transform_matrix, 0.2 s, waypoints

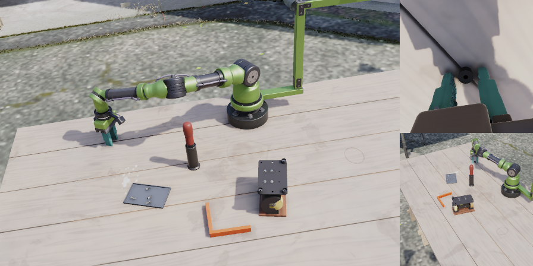R 28 -565 13, 0 0 -100, -88 48 0, 30. Camera 1516 -245 1210, -77 2 -64, 11 99 -11
matrix: -0.477 -0.879 0.000 0.028 -0.879 0.477 -0.004 -0.565 0.003 -0.001 -1.000 0.013; gripper: 0.030

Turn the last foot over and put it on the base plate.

matrix: -0.476 -0.879 0.000 0.029 -0.879 0.476 -0.004 -0.565 0.003 -0.002 -1.000 0.011; gripper: 0.000
